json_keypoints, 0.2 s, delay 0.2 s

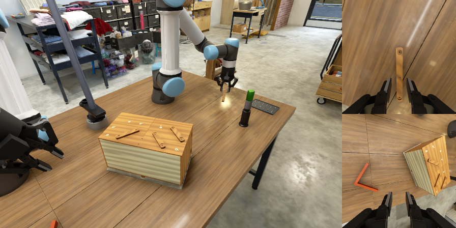R 430 -287 290, 0 41 -91, 0 91 41, 29. L 334 699 56, 0 0 -100, -90 -43 0, 32. Camera 854 -306 619, -58 58 -57, 72 70 -3
{"right": {"points": [429.5, -335.5, 399.9, 429.7, -309.0, 280.3, 429.8, -264.4, 300.2]}, "left": {"points": [333.8, 699.7, 175.5, 310.5, 688.2, 55.5, 357.2, 710.7, 55.5]}}

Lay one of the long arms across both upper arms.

{"right": {"points": [429.5, -335.5, 399.9, 429.7, -309.0, 280.4, 429.8, -264.4, 300.2]}, "left": {"points": [332.7, 701.9, 149.1, 309.4, 690.4, 29.2, 356.1, 712.9, 29.1]}}
